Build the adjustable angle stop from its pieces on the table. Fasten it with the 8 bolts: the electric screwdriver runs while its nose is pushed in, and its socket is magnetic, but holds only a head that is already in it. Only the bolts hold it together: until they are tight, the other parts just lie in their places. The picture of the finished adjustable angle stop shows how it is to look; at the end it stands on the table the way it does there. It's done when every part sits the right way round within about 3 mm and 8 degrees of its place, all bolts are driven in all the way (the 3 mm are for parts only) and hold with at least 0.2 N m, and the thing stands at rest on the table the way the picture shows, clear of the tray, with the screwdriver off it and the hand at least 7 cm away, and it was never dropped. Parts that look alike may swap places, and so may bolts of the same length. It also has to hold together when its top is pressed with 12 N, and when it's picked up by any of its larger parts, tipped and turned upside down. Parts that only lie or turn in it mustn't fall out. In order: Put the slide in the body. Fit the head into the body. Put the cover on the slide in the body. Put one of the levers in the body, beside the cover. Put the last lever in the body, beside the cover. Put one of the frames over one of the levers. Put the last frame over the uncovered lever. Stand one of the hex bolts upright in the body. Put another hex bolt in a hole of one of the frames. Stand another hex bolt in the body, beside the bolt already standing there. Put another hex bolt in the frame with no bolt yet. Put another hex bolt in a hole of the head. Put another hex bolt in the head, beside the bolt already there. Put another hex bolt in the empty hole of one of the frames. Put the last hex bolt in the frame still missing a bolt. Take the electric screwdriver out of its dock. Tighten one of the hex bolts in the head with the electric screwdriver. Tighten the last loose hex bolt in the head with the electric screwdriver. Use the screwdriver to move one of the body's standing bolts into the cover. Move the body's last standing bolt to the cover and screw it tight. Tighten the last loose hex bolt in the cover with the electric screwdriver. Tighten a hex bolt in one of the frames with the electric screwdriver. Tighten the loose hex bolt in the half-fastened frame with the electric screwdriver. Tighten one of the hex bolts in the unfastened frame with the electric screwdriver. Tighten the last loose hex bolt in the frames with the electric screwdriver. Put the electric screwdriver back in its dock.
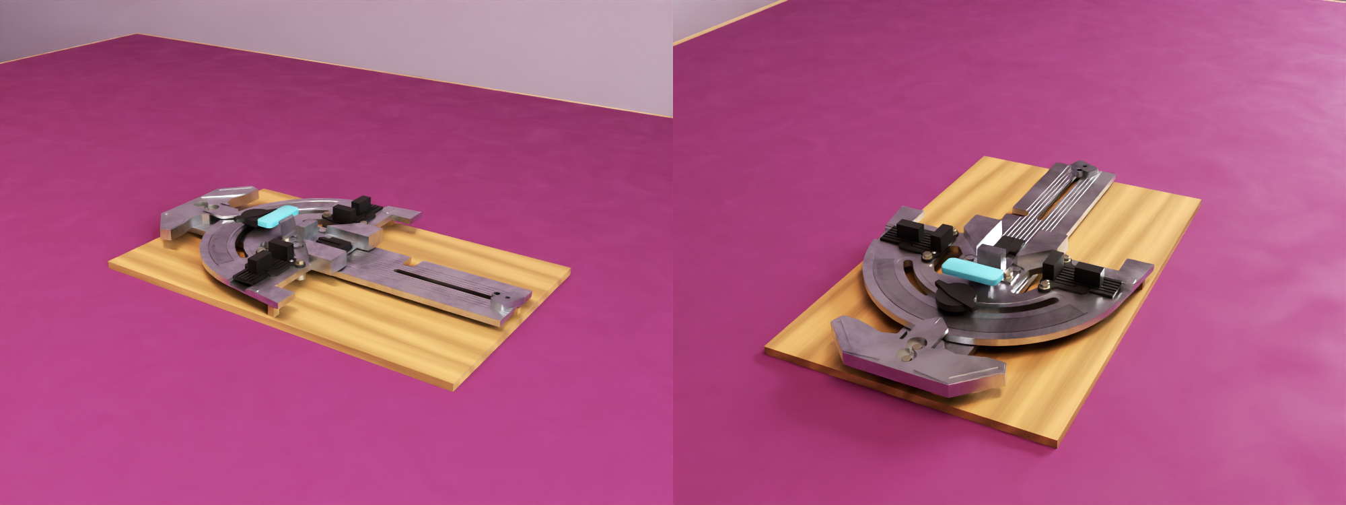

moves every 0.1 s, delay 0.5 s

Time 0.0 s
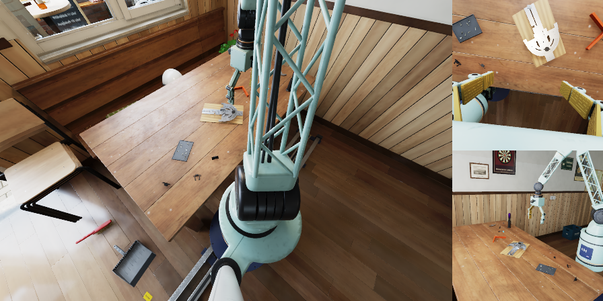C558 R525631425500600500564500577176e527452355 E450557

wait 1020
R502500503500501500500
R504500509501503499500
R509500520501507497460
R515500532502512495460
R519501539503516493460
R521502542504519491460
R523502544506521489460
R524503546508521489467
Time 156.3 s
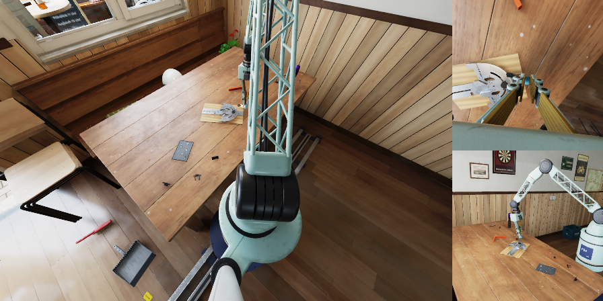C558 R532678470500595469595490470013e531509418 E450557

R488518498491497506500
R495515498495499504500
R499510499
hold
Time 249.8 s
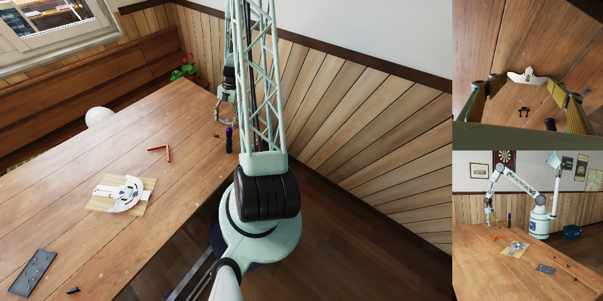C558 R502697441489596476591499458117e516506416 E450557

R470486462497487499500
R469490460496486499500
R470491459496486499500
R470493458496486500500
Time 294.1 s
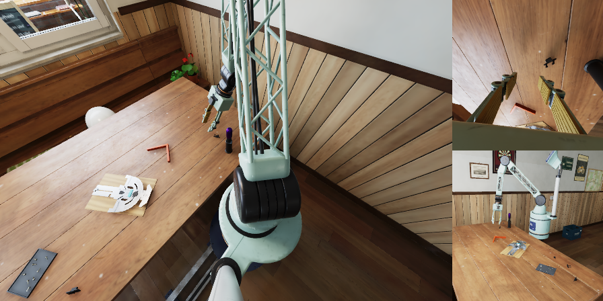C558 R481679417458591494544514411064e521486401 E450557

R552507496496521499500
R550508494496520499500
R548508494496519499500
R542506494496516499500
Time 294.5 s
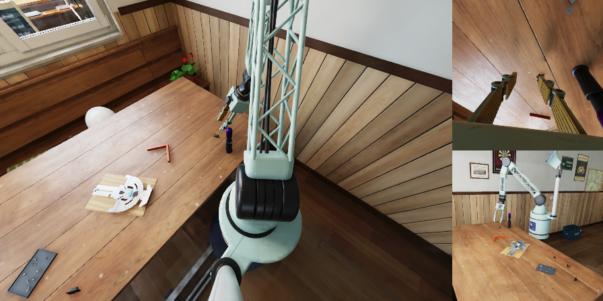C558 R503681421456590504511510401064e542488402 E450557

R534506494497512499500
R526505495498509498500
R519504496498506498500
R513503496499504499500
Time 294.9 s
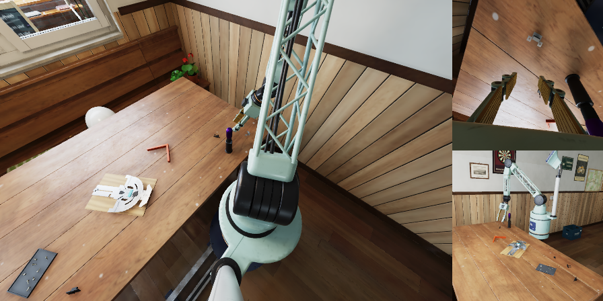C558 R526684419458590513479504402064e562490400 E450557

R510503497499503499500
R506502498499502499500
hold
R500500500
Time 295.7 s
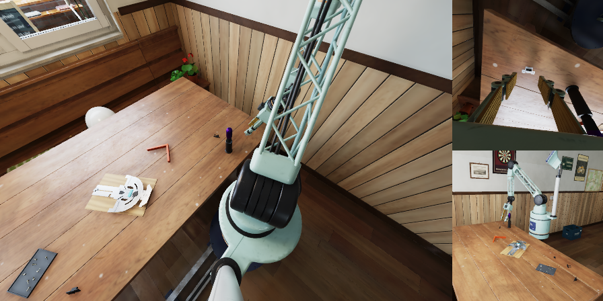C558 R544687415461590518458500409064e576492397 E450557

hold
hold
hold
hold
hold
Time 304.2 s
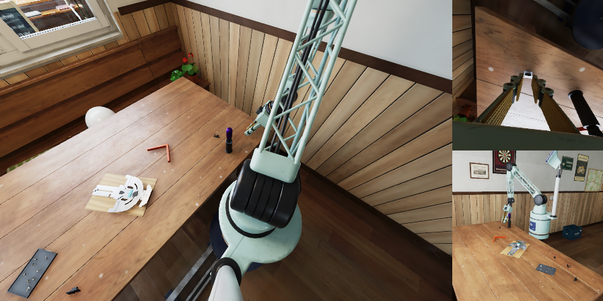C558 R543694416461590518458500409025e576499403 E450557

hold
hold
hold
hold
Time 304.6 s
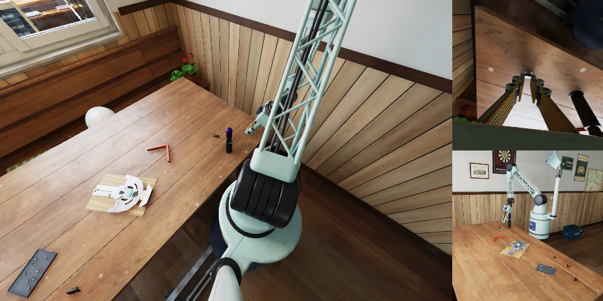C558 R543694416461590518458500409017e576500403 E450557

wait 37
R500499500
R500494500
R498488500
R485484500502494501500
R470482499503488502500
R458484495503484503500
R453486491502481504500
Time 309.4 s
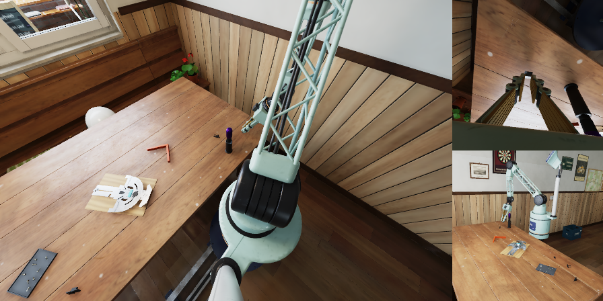C558 R531686415458589515472503404016e566492400 E450557

R451492484501479505500
R451491483501478505500
R453491482501478505500
R455492481500478505500
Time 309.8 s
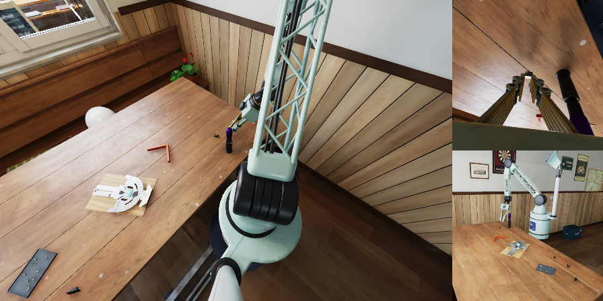C558 R509681410452587504501505400016e550489402 E450557

R456493480500477505500
R455494481501476504500
R454495481501476504500
R454496480501476504500
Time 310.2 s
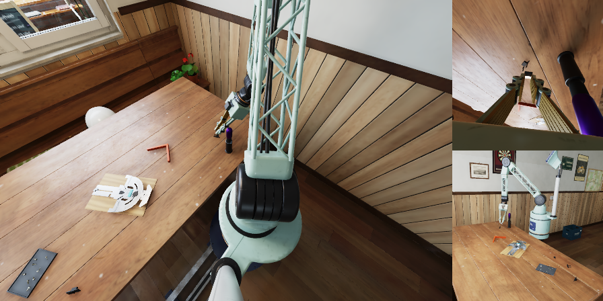C558 R488677402449585489533508406016e531487402 E450557

R454496479501476504500
R454496476502476503500
R455497474502476503500
R457497474502475503500
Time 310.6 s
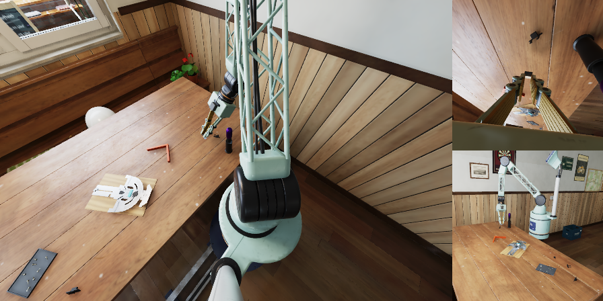C558 R466674392453583470567512427016e511487400 E450557

R457498474501475503500
R457499473501476502500
R457501472502476502500
R458501471503476503500
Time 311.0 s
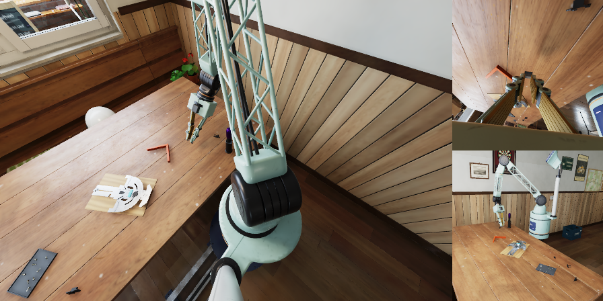C558 R446673382465584458589516457016e488487395 E450557

R459501471503475502500
R459500470503475502500
R460501469503475501500
R462501468503475501500
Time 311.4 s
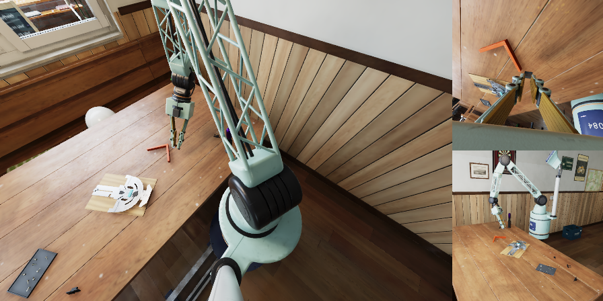C558 R427673369482584450598518495016e464488384 E450557

R462502468503475501500
R463504467504475501500
R464505465504475501500
R466504463504475501500
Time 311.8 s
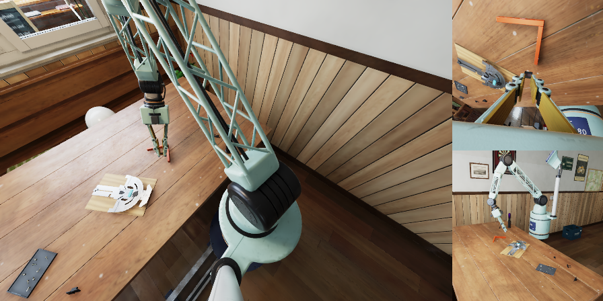C558 R410673356502587451592518534016e443490369 E450557

R467504463504475500500
R466505464505475500500
R468507462505475499500
R472509460505475499500
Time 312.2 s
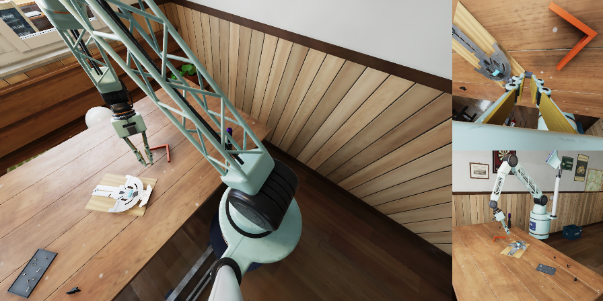C558 R396674343518589458575515564016e424493350 E450557

R477511463505477499500
R483511469504481499500
R489513477503486499500
R494514483502490499500
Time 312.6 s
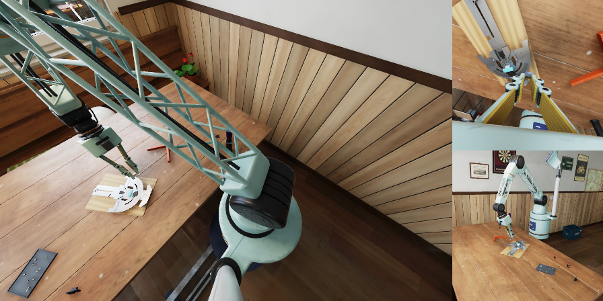C558 R381676326533591474545509589016e408497327 E450557

R498513490501494499500
R500512496
R500508500
hold
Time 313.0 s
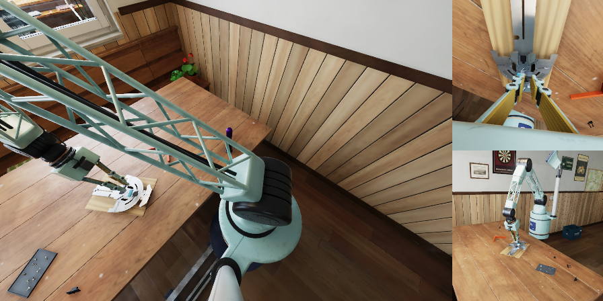C558 R373682312542591493515501599016e398503308 E450557

hold
R500500500
hold
hold
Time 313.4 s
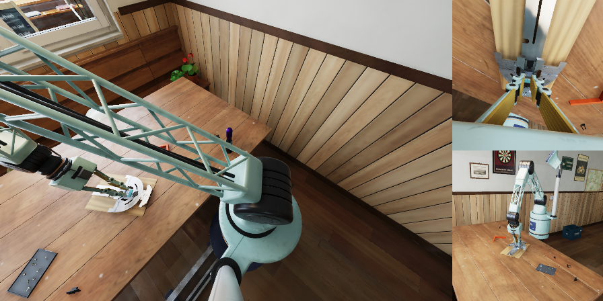C558 R373687310543590495511500599016e394508304 E450557

hold
hold
hold
hold
hold
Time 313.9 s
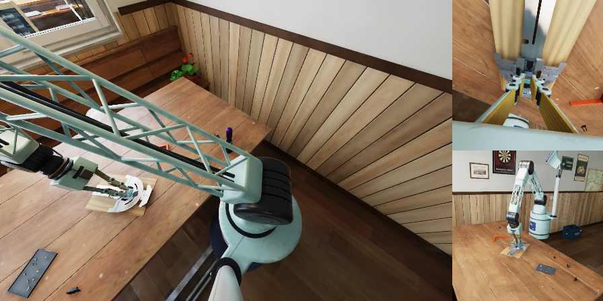C558 R373687310542590495511500599016e394507305 E450557

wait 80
R500501500
R500503500
R500505500
R500506500
R500505500
hold
hold
hold
hold
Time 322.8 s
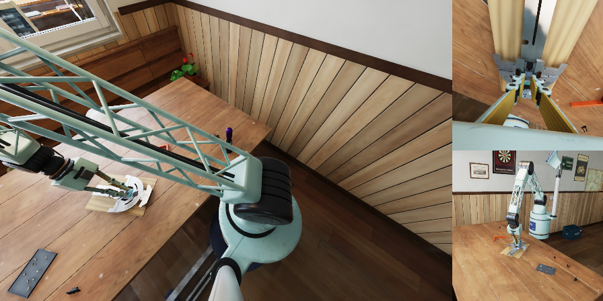C558 R373689310542590495511500599016e393509305 E450557

hold
hold
hold
hold
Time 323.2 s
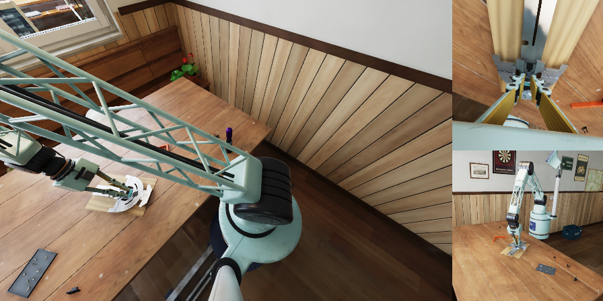C558 R373689310542591495512500599016e393509305 E450557

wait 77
R499500500
hold
hold
hold
hold
hold
hold
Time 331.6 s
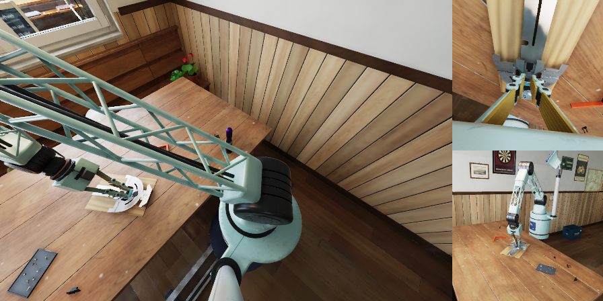C558 R373689310542590495511500599016e393509305 E450557

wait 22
R500500500500500500514
R500500500500500500507
hold
hold
hold
hold
hold
hold
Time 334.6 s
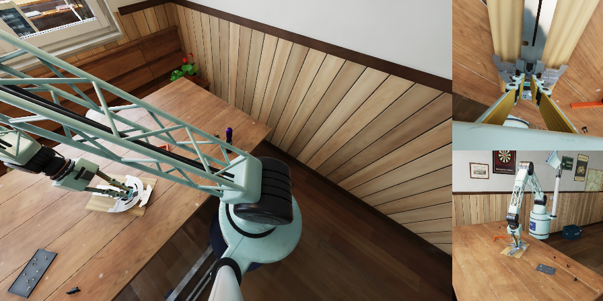C558 R373689310542590495511500599027e393509305 E450557

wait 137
E503500
E518499
E543498
E575496
E605495
E630494
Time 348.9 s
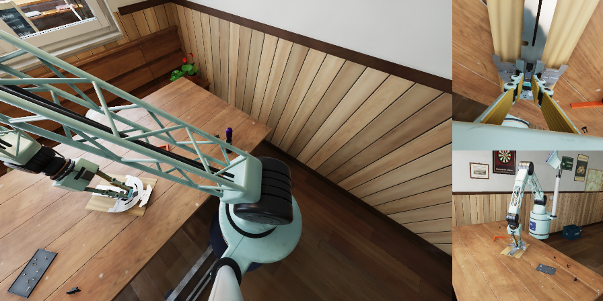C558 R373689310542590495512500599023e393509305 E450557

E647493
E656492
E656492
E647493
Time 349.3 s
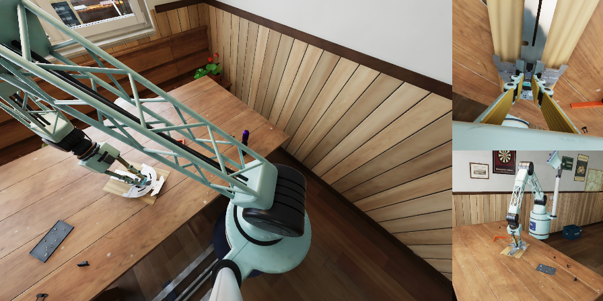C557 R406689349538590481544500590023e423509338 E469556

E629494
E603495
E571497
hold
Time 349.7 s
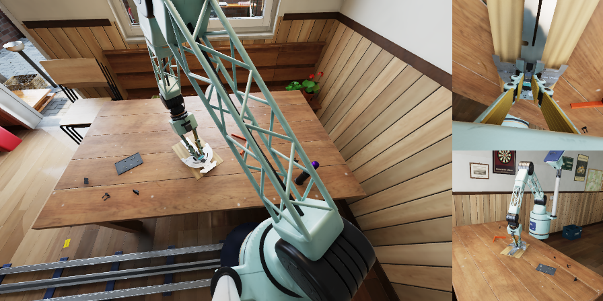C555 R486690384521590463586500551023e495510365 E503555

hold
hold
hold
hold
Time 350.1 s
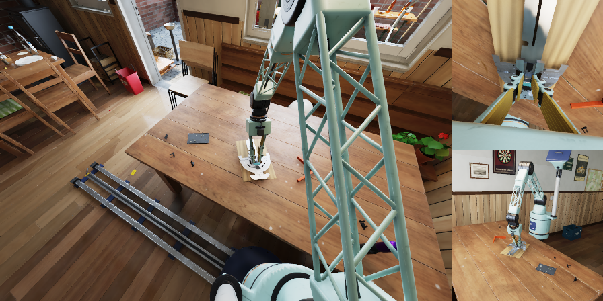C554 R561690374501590457600500504023e559510353 E531553

hold
hold
hold
hold
hold
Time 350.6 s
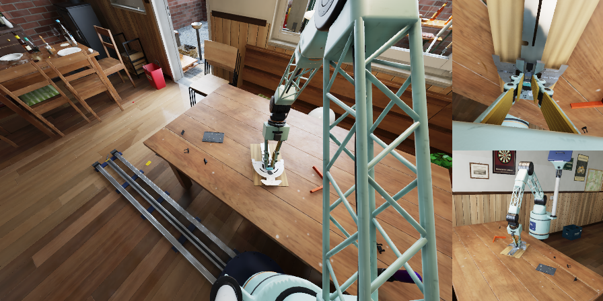C554 R569690371499590457600500498023e566510350 E534553

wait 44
R500497501
R500491502
R495483503502497502540
R485476504505490507540
R472474504507482512540
R459479504508476515527
R451485505508474516500
R448489505508473516500
R447492504508472516500
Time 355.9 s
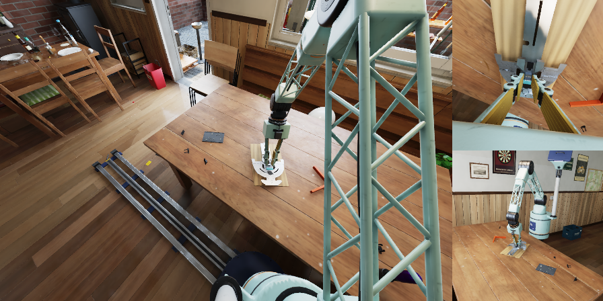C554 R566684372497592461600505505037e564504345 E534553

R445496504509472515500
R444498504509472515500
R444499505510472514500
R445501506510472513500
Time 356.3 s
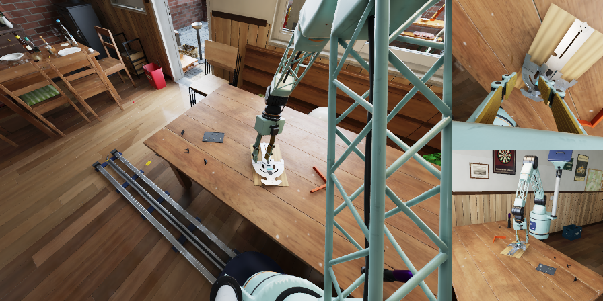C554 R549677373492595469590521539064e554495339 E534553

R447502505511472513500
R448505506511472512500
R449508505511472511500
R449513505512471510500
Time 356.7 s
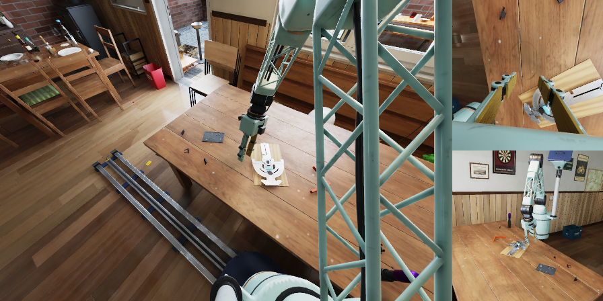C554 R522675375484596477554528580064e542492335 E534553

R453517505512472510500
R459518506510476508500
R467519506508481506500
R474518504506487505500
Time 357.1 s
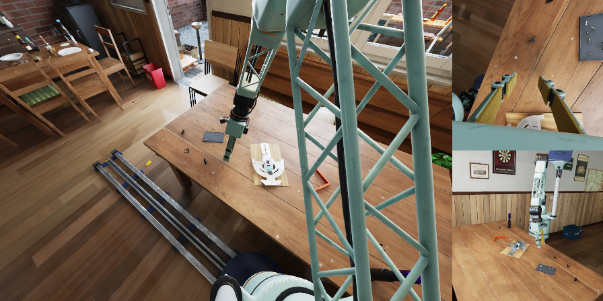C554 R499677377479596483510519598064e529493334 E534553

R483514503504492504500
R491509502502496502500
R496504501
hold
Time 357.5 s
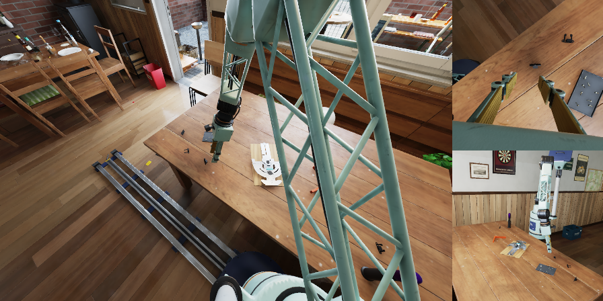C554 R483683379475596488475506597064e518499336 E534553

R500500500
hold
hold
hold
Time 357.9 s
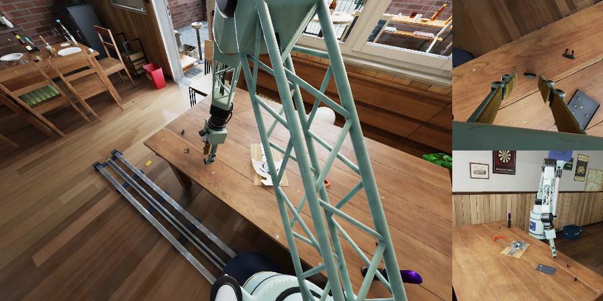C554 R476688380474596489463501593064e515502338 E534553

hold
hold
hold
hold
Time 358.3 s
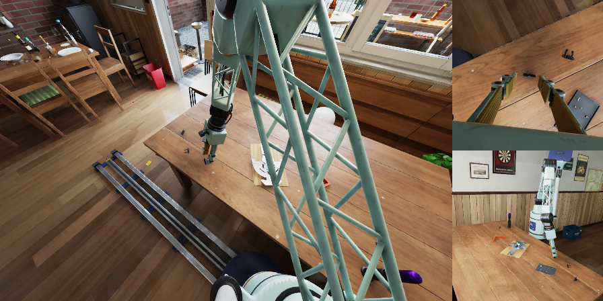C554 R476688380473596489464501593064e515502338 E534553

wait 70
R500500500500500500484
R499504501
R499509502501501500500
R498513503
R498514502
R498512501
R498508500
R499503500
R500502500500501500460
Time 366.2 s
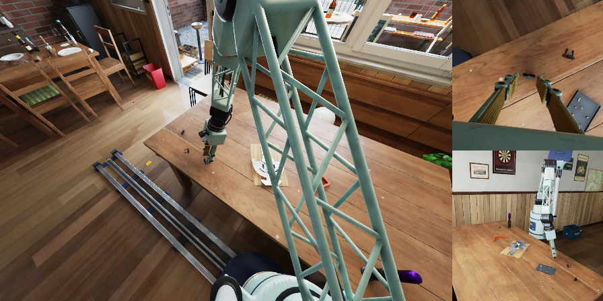C554 R476691381473596490465500594048e514505340 E534553

R500500500500501500460
R500500500500500500460
R500500500500500500490
R500500500500500500490
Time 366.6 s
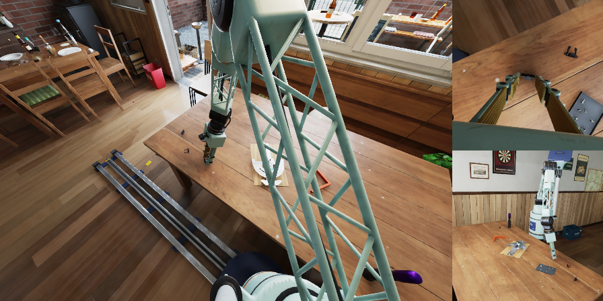C554 R475696381473596490465500594048e513508342 E534553

R500500500500500500490
R500500500
hold
hold
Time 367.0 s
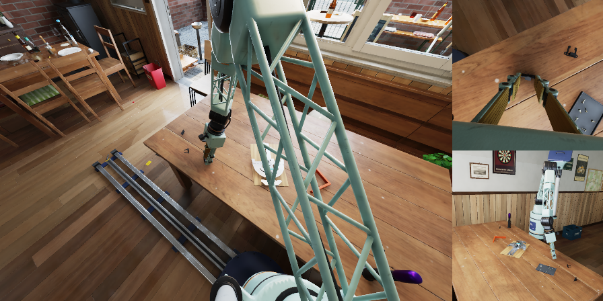C554 R475696381473596490465500594040e513508342 E534553

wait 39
R500497500
R500491500
R504484499498501498500
R512480498492504495500
R520481497487506492500
R526487498486507487500
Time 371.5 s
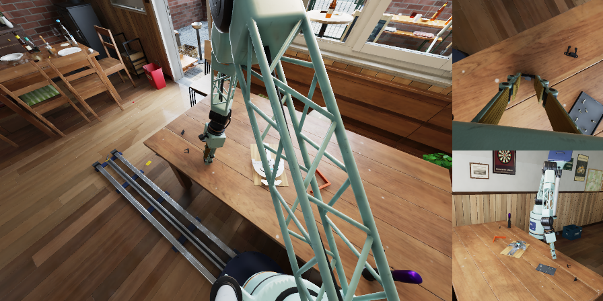C554 R475695381473596490466500594040e513508341 E534553

R530494498487507483500
R531499498488506478500
R532502496490505474500
R531503495493504470500
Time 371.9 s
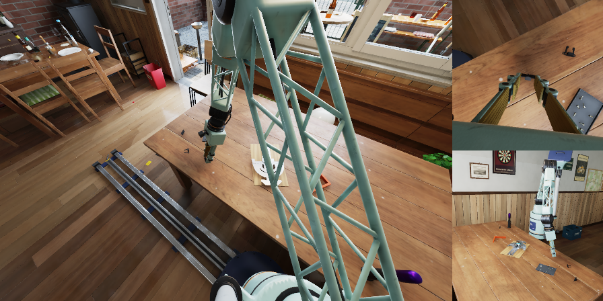C554 R478688381477596485470507595040e515504340 E534553

R532502495496503466500
R532502497499503463500
R530503498502501461500
R527505498505499461500
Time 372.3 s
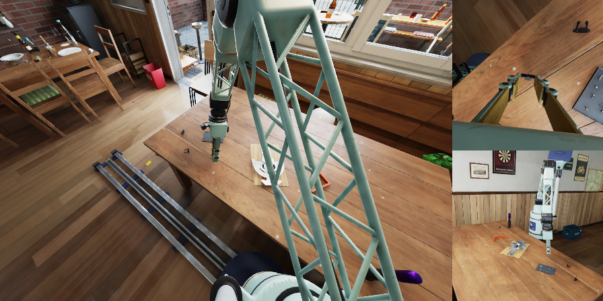C554 R491685379497595469485531594040e513509342 E534553

R525508499508496461500
R525510500510494462500
R522512499511493464500
R518514498511492468500
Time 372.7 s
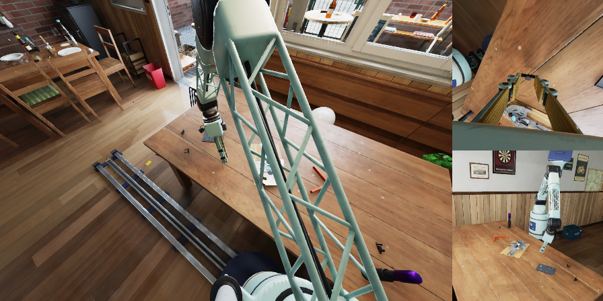C554 R506686378542583463511536593040e498521345 E534553

R513514499509492475500
R509511500506493484500
R505506500503496492500
hold
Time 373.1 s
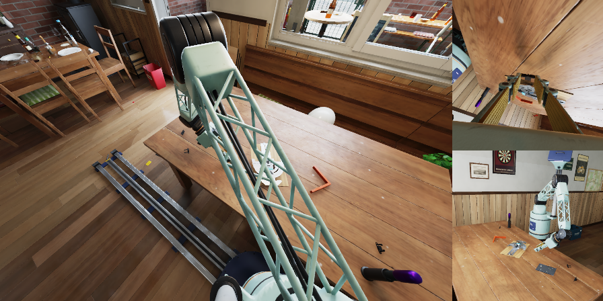C554 R517690377579555474521514597040e480542346 E534553

R500501500
hold
hold
hold
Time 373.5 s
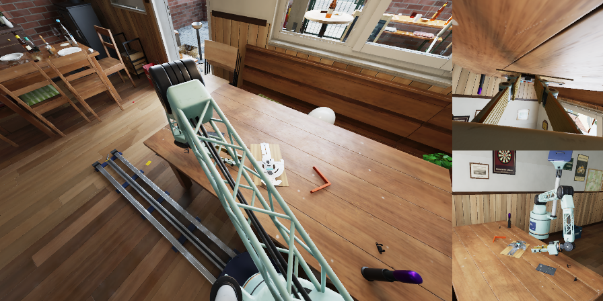C554 R521694377592535486515501599040e471558346 E534553

hold
hold
hold
hold
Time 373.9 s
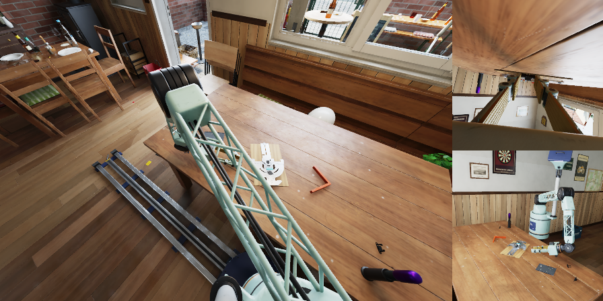C554 R521695377593535486514500599040e470559346 E534553

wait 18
R500501500
R499504500
R499507500
R499507500
R499505500
R500503500
R500502500501500500515
R500502500501500501511
